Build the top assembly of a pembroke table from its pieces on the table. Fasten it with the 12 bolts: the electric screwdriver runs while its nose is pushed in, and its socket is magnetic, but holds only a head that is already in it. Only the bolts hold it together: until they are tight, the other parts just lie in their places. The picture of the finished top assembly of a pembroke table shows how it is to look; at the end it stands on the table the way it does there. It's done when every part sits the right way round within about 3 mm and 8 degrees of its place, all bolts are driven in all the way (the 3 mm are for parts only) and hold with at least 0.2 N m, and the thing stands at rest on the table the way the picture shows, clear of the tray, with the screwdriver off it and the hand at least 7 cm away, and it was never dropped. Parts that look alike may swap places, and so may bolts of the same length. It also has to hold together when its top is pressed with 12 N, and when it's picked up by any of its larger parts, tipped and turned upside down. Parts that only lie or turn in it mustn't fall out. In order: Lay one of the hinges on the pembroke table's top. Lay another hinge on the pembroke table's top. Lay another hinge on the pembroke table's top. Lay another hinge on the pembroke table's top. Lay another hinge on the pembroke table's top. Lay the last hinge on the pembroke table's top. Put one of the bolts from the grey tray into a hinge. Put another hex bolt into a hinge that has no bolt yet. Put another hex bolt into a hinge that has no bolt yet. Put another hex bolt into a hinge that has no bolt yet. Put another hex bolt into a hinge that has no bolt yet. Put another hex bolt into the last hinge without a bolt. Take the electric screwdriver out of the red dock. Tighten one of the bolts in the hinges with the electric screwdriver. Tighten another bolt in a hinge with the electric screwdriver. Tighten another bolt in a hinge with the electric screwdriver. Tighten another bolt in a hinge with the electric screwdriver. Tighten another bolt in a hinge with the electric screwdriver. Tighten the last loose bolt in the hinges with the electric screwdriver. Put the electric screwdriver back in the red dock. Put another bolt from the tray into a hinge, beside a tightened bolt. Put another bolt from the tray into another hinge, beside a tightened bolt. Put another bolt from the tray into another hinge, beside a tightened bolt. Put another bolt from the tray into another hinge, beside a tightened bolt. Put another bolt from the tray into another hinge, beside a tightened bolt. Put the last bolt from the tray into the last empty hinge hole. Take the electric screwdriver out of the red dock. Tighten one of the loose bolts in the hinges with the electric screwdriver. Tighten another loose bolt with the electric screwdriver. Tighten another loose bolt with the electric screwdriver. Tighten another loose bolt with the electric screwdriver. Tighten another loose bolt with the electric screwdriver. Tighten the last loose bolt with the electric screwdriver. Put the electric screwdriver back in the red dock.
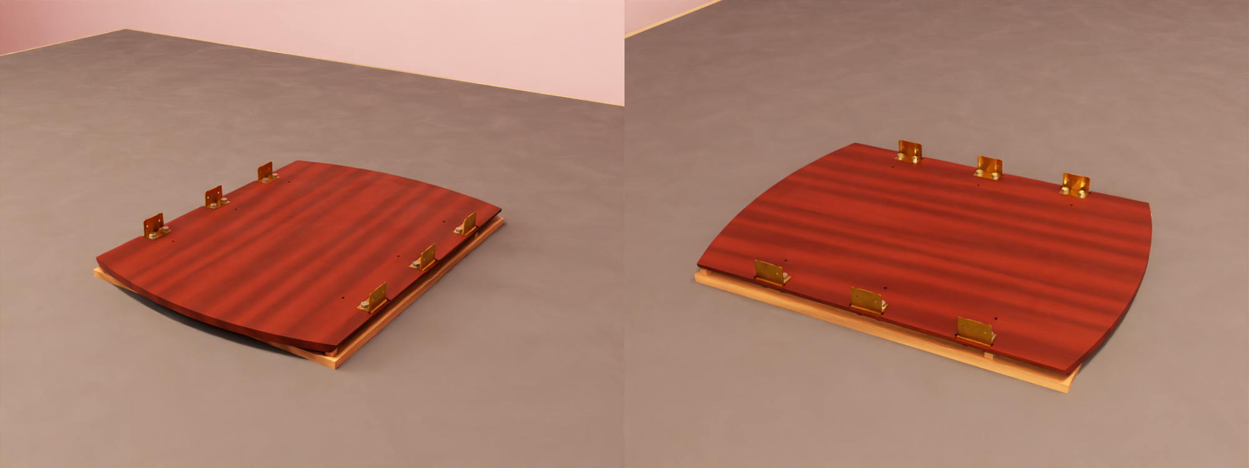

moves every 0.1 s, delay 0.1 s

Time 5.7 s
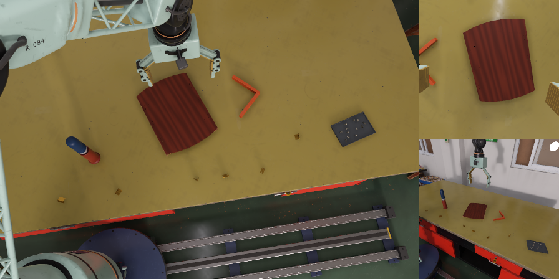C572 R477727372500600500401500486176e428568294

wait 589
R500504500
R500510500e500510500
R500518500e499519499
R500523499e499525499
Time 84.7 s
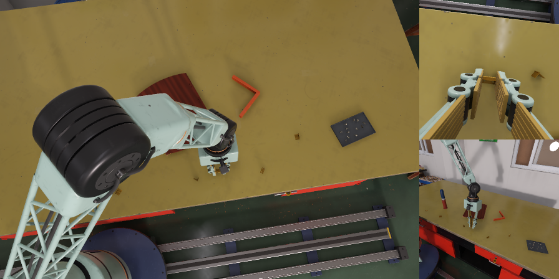C572 R504796316504599488400503491021e457610286

R470497516502519500500
R470498516502519500500
R470498517502519500500
R470498516502518500500
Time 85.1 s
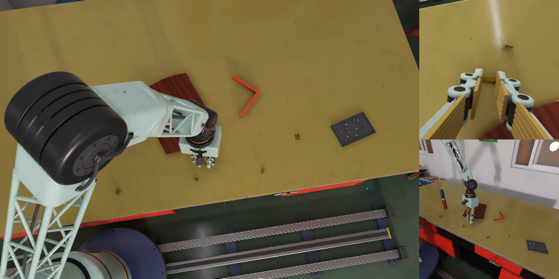C572 R491795323503599489402506519021e449607290

R470498515501518500500
R470498516501518500500
R470498517502519500500
R470498517502519500500
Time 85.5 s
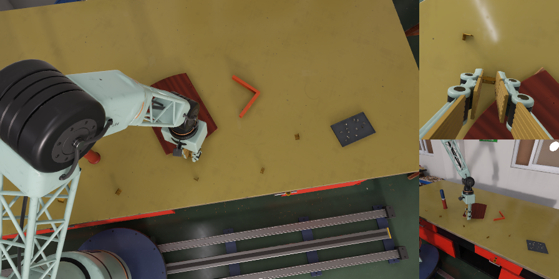C572 R478794330503599490411507545021e441606294

R470498517502519500500
R470498517501518500500
R471497516501518499500
R470497516502519499500
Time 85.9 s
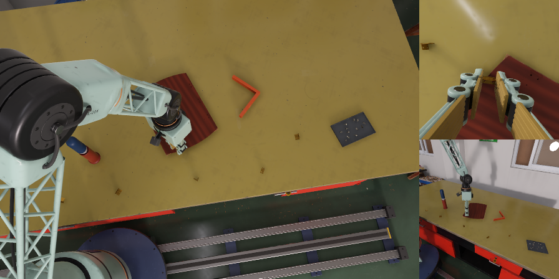C572 R466793337503600491427508567021e433605298

R471498515502518500500
R472499515502517500500
R478501512501513500500
R485503508501509500500
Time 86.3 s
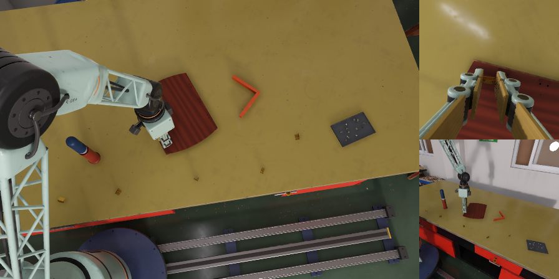C572 R454792344503600492447509585021e425604301

R492508504501505501500
R497511502
R500510501
R500507500
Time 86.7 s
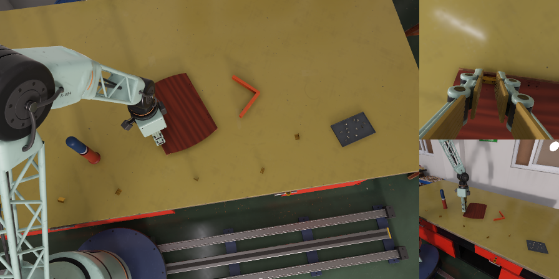C572 R449795346503600492455508589021e423605304

R500503499
hold
hold
hold
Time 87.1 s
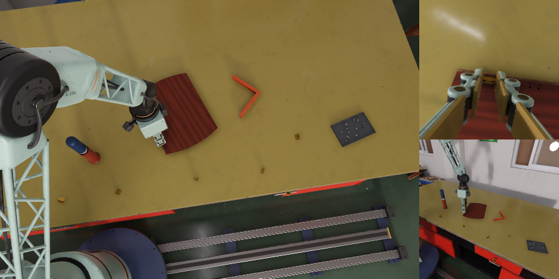C572 R449796346502600492455508589021e424606305

hold
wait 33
R500502501
R500503502
R500504502
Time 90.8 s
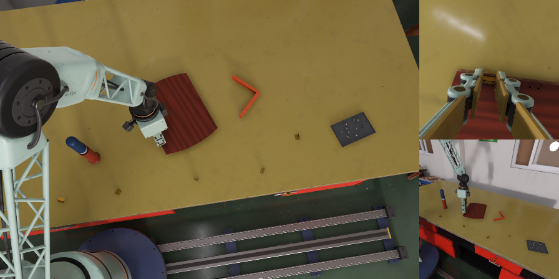C572 R449797346502600492455508589021e424607306

hold
R500502500
hold
hold
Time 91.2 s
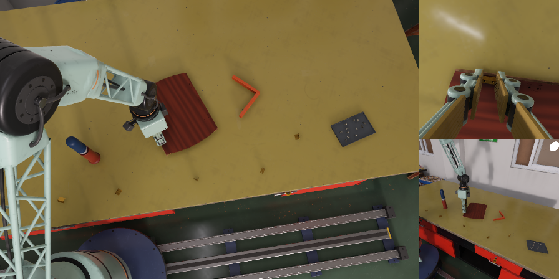C572 R449798346503600493455508589021e424607306

R501502500
R501502501
hold
R500501501501501500500
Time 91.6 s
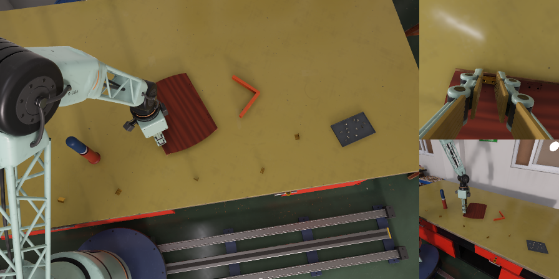C572 R450798347502600492455508589021e425607307

R500500501502500500500
R500501500503500501500
R500501500504500502500
R501501500504499503500
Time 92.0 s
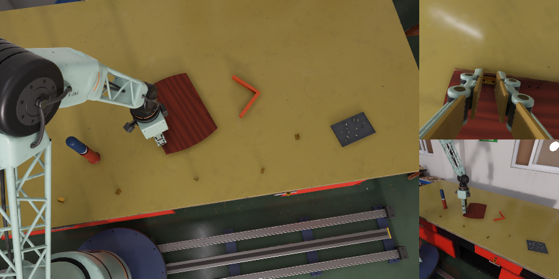C572 R450798347502600495455505589021e425607306

R501501500503498502500
hold
hold
R500501500500500500500
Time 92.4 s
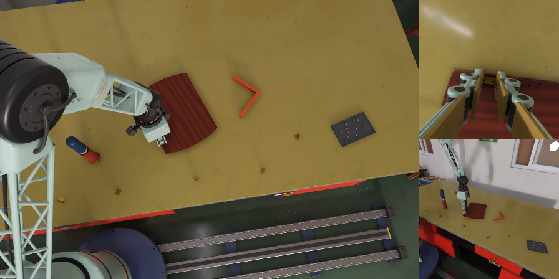C572 R450798347499600499454500589021e427606304

hold
hold
hold
hold
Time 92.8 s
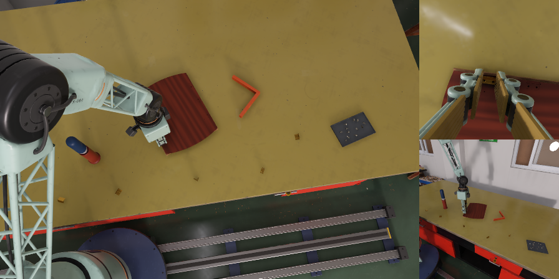C572 R450798346499600500454499589021e427606303

hold
hold
hold
hold
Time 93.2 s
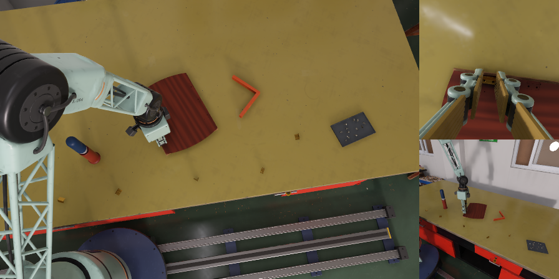C572 R450798346499600500454500589021e427606303

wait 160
R500501500500500500515
hold
hold
hold
